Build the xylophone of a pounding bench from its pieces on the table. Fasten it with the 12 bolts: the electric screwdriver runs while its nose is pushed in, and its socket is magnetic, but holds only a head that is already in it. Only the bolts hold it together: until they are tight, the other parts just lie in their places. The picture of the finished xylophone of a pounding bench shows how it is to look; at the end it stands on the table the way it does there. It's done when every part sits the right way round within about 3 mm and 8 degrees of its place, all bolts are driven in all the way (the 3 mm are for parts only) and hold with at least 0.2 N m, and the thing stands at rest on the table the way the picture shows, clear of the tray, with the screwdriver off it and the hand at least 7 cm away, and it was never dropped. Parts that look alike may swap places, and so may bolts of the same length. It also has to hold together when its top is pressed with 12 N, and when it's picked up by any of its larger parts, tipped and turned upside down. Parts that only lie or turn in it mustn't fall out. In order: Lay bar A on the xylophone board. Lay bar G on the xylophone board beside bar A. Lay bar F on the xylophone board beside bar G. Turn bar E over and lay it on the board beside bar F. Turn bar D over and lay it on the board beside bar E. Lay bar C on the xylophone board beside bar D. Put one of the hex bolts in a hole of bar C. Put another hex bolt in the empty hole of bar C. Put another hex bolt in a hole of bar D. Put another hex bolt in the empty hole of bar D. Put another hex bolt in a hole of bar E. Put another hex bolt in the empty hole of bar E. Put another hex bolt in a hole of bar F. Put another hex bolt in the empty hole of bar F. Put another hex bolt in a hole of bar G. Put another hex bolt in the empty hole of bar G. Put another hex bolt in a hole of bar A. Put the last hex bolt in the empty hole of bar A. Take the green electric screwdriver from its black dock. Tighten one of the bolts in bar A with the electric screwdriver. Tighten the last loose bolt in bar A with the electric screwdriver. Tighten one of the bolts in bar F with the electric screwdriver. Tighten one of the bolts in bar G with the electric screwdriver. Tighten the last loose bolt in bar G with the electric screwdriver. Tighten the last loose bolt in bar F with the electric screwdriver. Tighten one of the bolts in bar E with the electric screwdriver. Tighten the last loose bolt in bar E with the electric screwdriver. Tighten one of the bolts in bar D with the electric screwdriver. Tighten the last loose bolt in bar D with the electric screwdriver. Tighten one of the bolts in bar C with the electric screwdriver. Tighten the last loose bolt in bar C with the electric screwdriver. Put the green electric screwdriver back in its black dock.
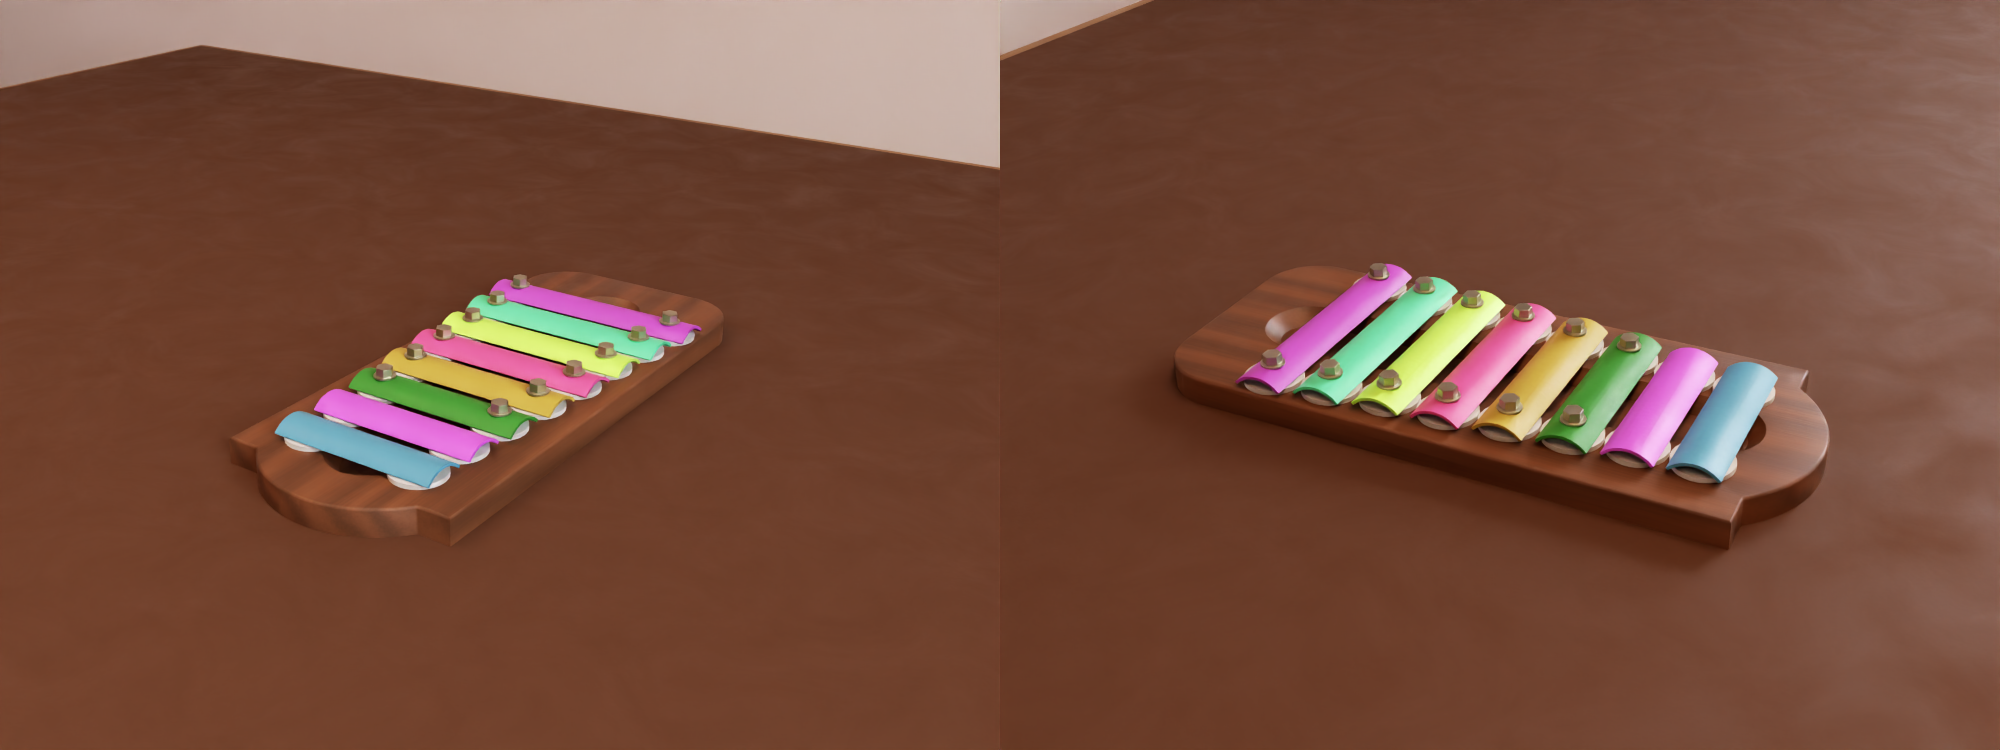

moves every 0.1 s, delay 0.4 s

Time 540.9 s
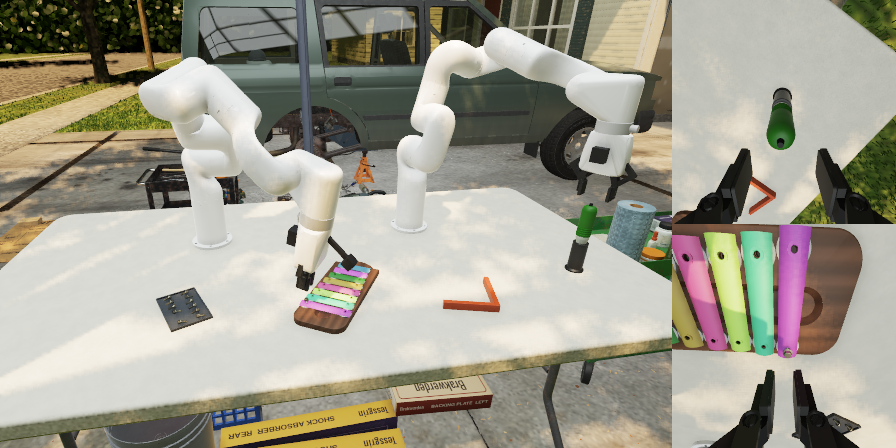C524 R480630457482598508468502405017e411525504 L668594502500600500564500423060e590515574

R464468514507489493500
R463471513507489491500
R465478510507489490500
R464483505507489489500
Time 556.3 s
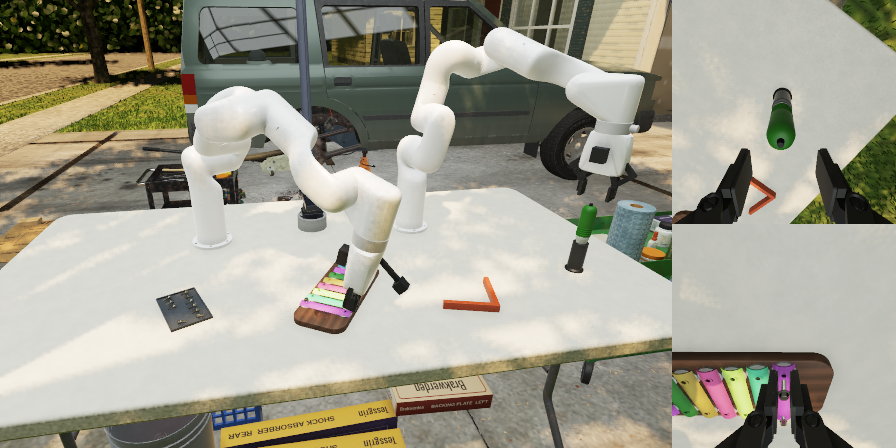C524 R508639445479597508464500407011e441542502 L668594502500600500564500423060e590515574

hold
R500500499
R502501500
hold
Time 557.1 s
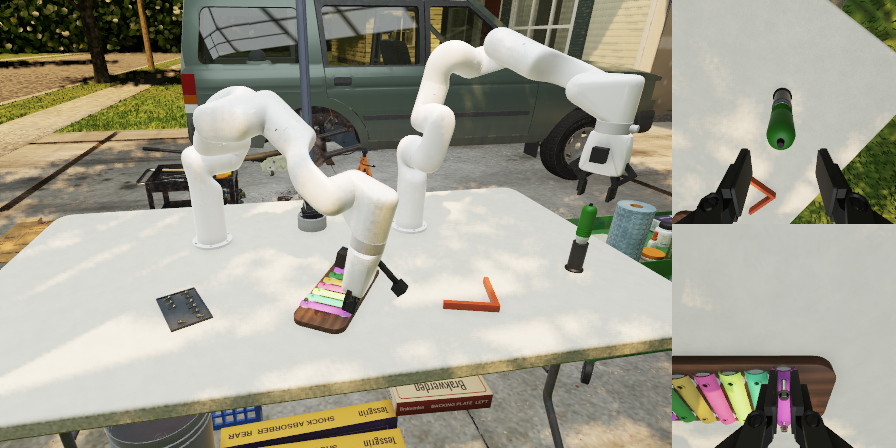C524 R508640445480598508463500407011e440542502 L668594502500600500564500423060e590515574

R500500499
R501500499
R502500501
hold
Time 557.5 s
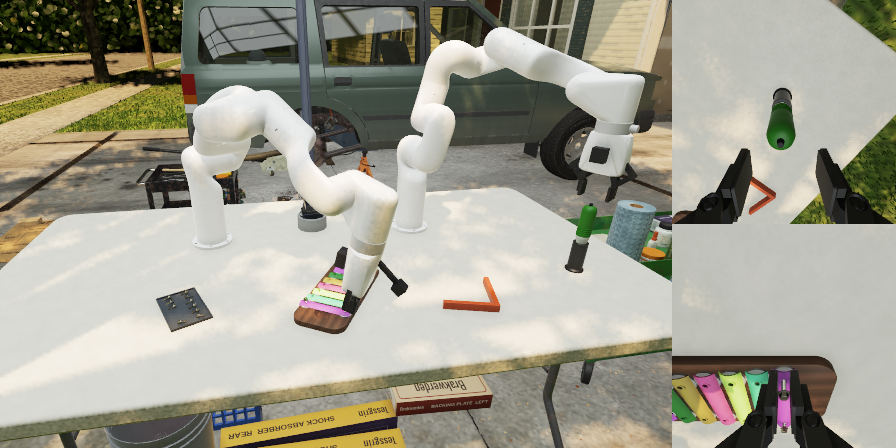C524 R508640445480598508463500407011e440542502 L668594502500600500564500423060e590515574

R500501501
R500502501
R500503501
R500503501
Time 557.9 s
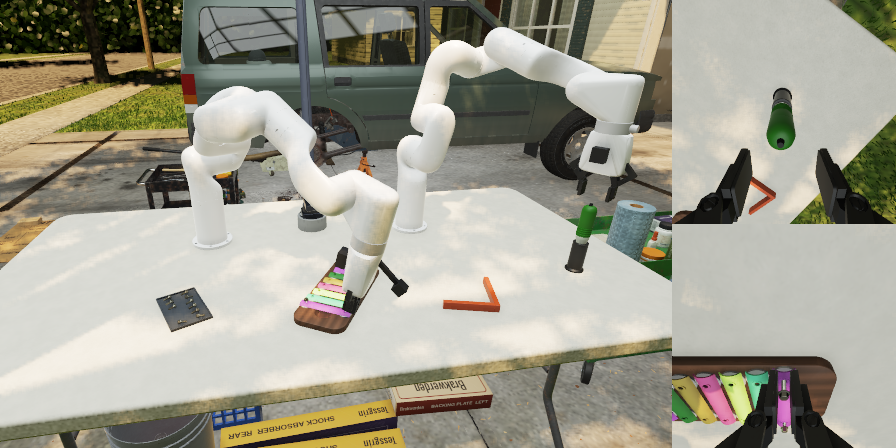C524 R508640445480598508463500407011e441542502 L668594502500600500564500423060e590515574

R499503499
R499503499
hold
R500500500
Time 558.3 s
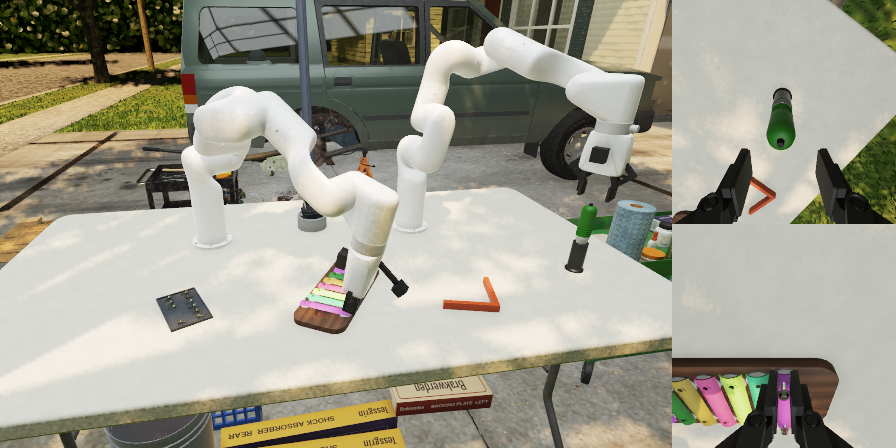C524 R508641446480598508463500407011e441542502 L668594502500600500564500423060e590515574

hold
hold
hold
hold
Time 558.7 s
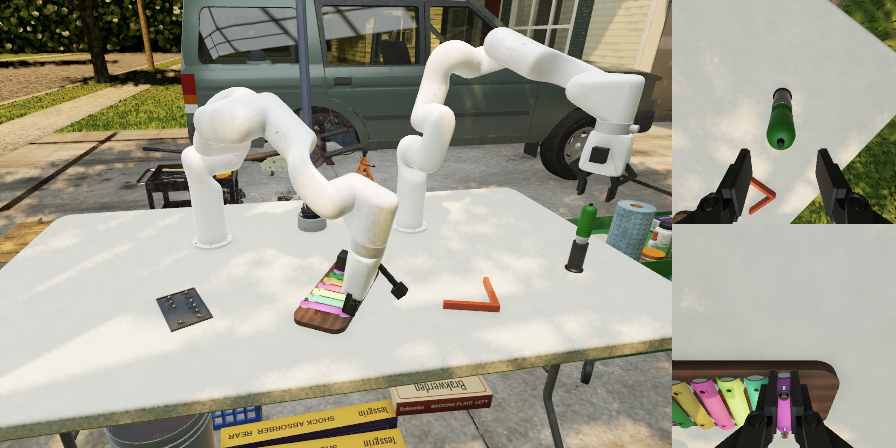C524 R508642446480598508463500407011e441543501 L668594502500600500564500423060e590515574

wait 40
R500500499
R500500499500499500515
R500500499500500500506
hold
R500500500500500500500
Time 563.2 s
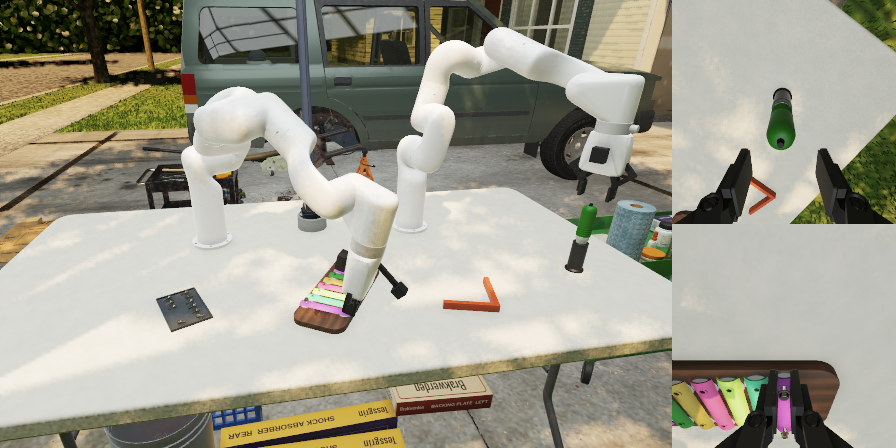C524 R508642446480598508463500407011e441543501 L668594502500600500564500423060e590515574

hold
R500496500
R499490501
R495484500501499498500
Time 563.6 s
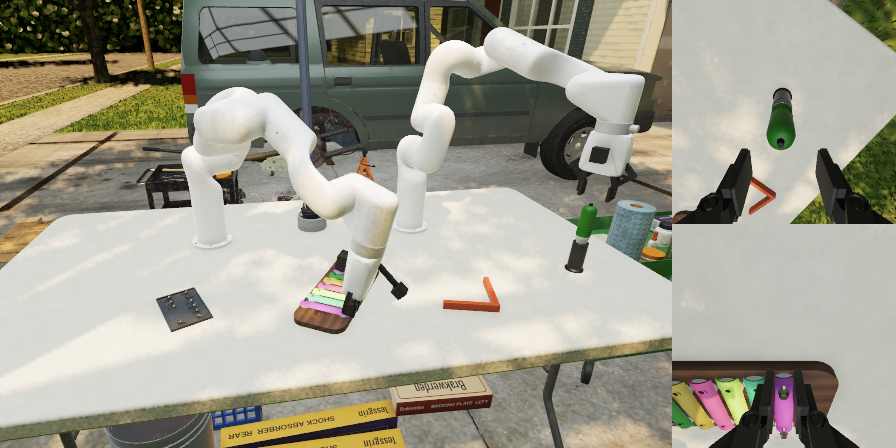C524 R508642445480598508463500407017e441543501 L668594502500600500564500423060e590515574

R489482500502497495500
R478481498503495492500
R471480498505492489500
R464483498506491487500
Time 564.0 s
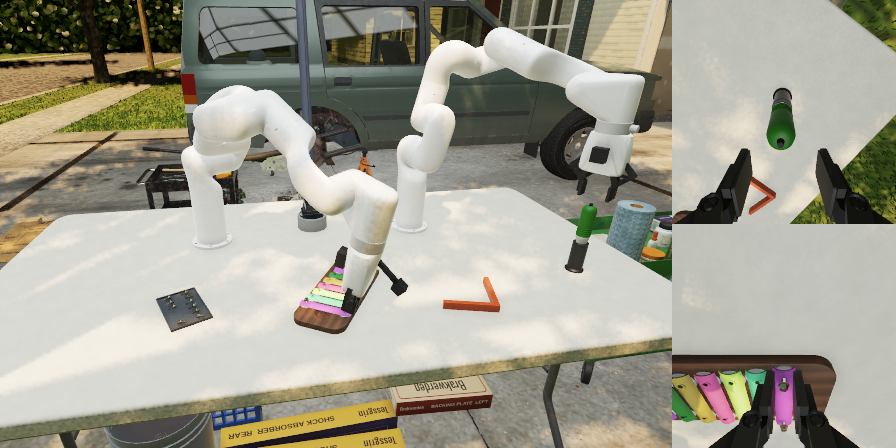C524 R508639446481598508464500407017e440542502 L668594502500600500564500423060e590515574

R462485498506491486500
R462485498505491485500
R463487499505491485500
R462489498504490485500
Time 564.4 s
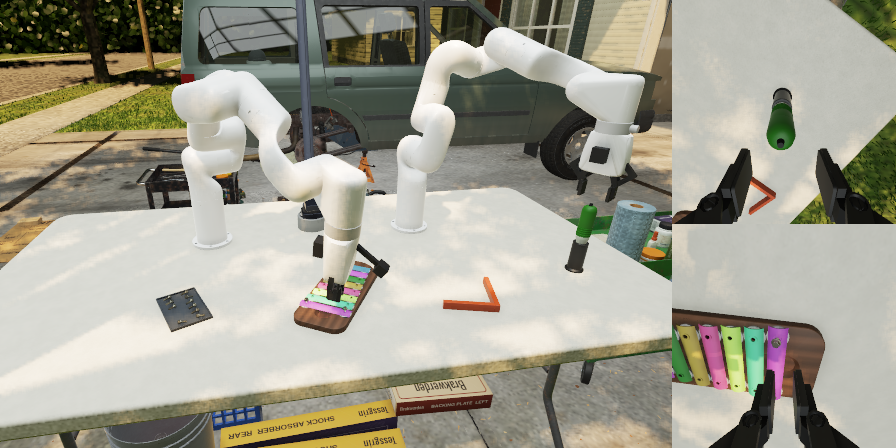C524 R497631445493599512474510404017e429532504 L668594502500600500564500423060e590515574

R463490498504491485500
R461492498503491485500
R460493498503491485500
R460496498503491484500
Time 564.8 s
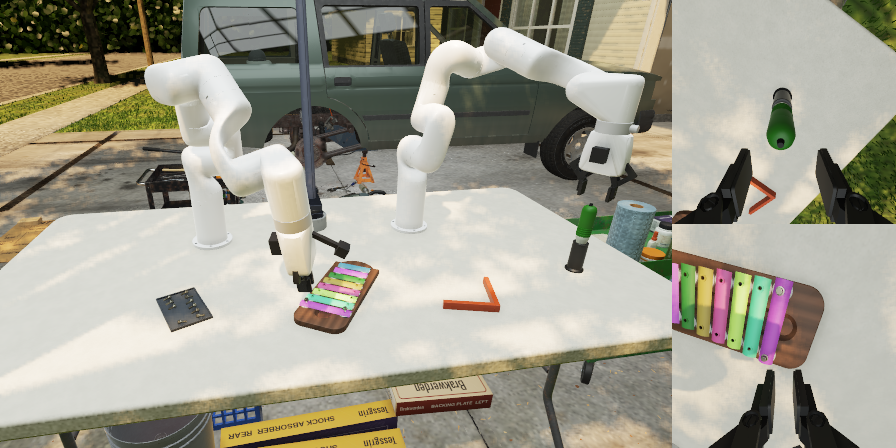C524 R480624444513597518491520402017e414522510 L668594502500600500564500423060e590515574

R462498497502492484500
R460501498501492484500
R461502497501492484500
R462506497501492484500
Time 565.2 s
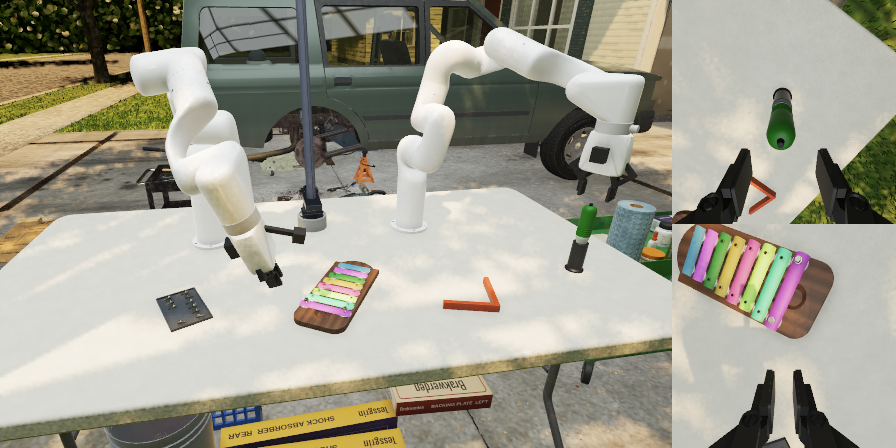C524 R463621444531592525509523403017e405517515 L668594502500600500564500423060e590515574

R461509497500492484500
R460510498499493483500
R461510500499493483500
R461511500499494484500
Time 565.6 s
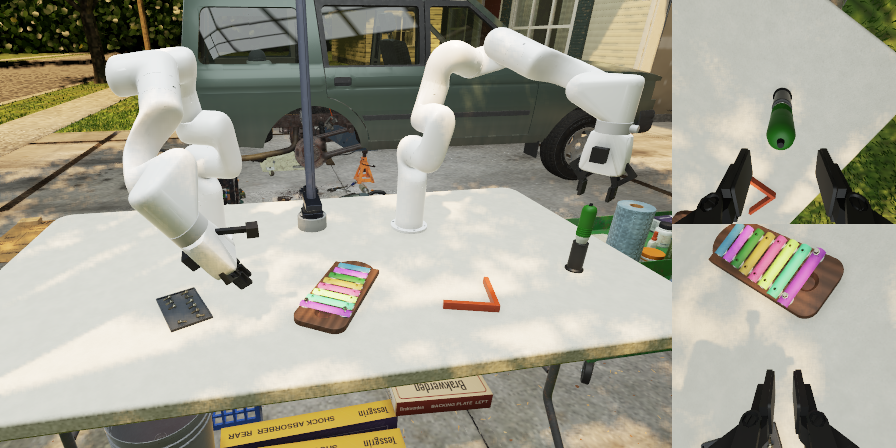C524 R447621443549582530527519406017e397517515 L668594502500600500564500423060e590515574

R462513497499494484500
R463515495498494484500
R464517495498495484500
R467520495498496485500
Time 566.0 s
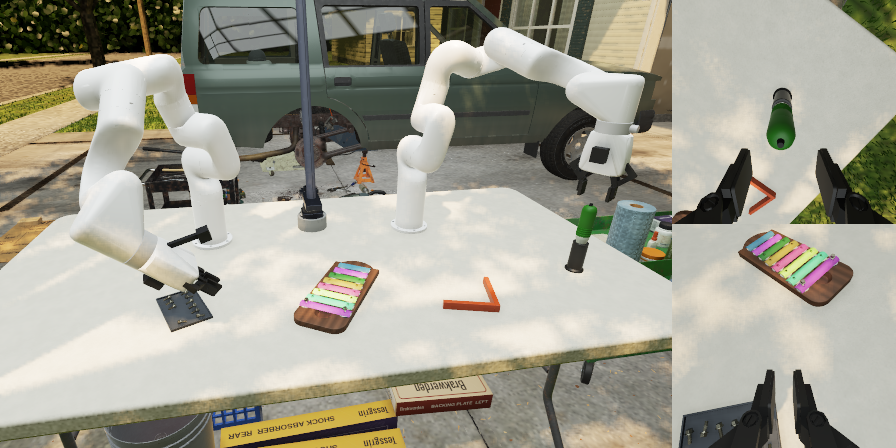C524 R429626443564568535541508409017e388522509 L668594502500600500564500423060e590515574

R475523497499497488500
R486521498499498493500
R491518499499499497500
R498509499
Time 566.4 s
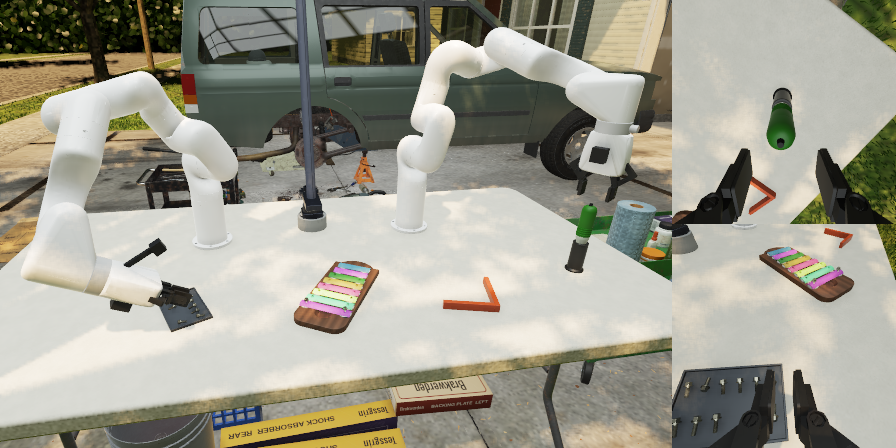C524 R413633441576552538548494413017e375532501 L668594502500600500564500423060e590515574

hold
hold
hold
hold
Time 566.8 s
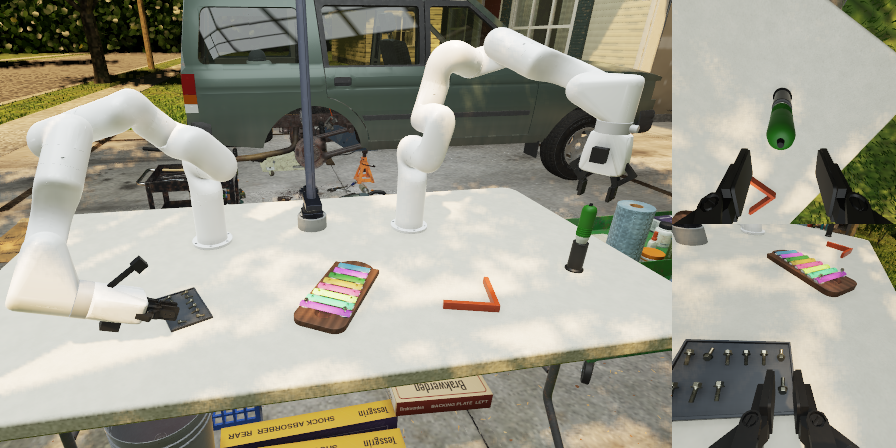C524 R407641440580545540550487414017e367543495 L668594502500600500564500423060e590515574

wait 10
R501501500
R502504501
R504507502
R504508502
R504507502
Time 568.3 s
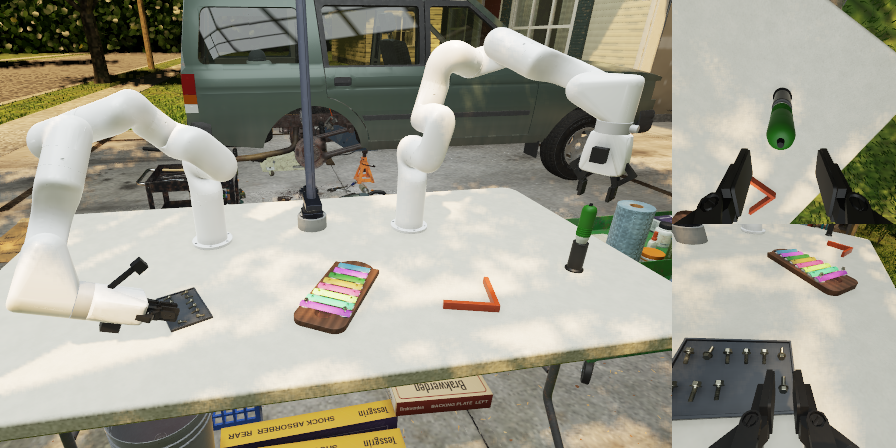C524 R407641440580546540550488414017e367543495 L668594502500600500564500423060e590515574

R504504502
R504502502
hold
hold
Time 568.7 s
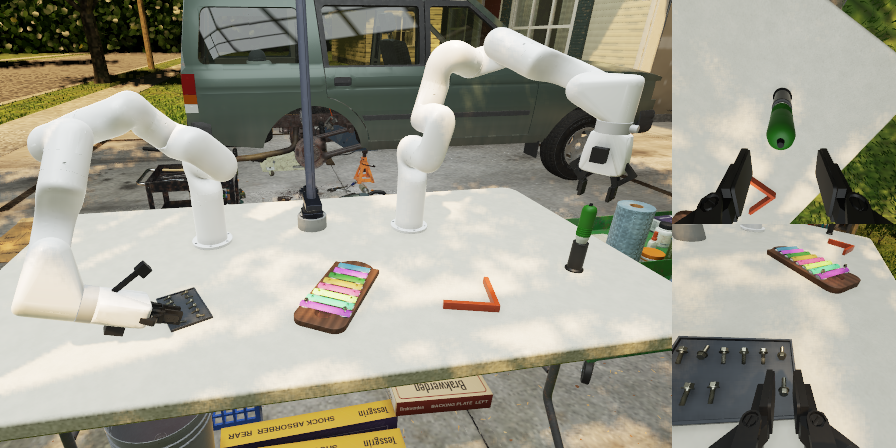C524 R408644441580546540550488414017e367544494 L668594502500600500564500423060e590515574

R499500500500500500483
hold
hold
R500500500
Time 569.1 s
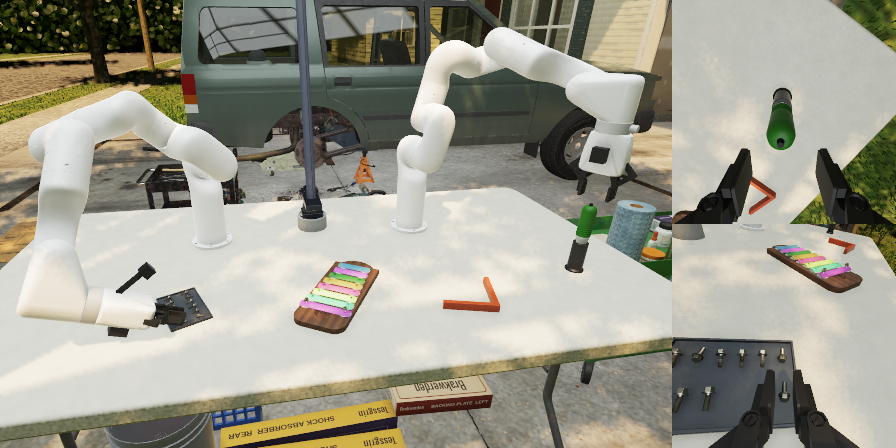C524 R410645442580546540550488414017e367544494 L668594502500600500564500423060e590515574

hold
hold
hold
hold
